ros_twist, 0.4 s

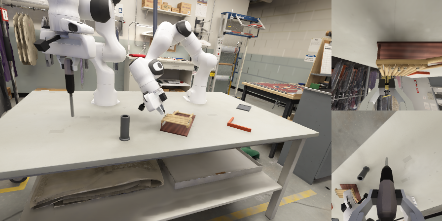R 577 -508 308, 0 0 -100, -61 -79 0, 27. L 502 -113 97, 35 47 -81, -80 60 0, 6. Camera 1292 -425 406, -87 36 -33, 35 93 10

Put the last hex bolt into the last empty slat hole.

right_twist: {linear: {x: 0.000, y: 0.000, z: 0.000}, angular: {x: 0.00, y: 0.00, z: 0.00}}
right_gripper: {position: 0.000}
left_twist: {linear: {x: -0.001, y: 0.001, z: -0.025}, angular: {x: 0.00, y: 0.00, z: 0.00}}
left_gripper: {position: 0.004}
